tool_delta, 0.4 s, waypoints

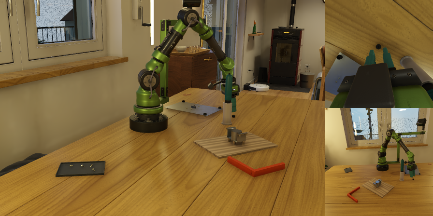R 341 439 1645, 17 98 4, 24 0 -97, 26. Camera 1244, 0 26 97, 100 -1 0

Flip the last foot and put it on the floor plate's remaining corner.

R495500529499499500500
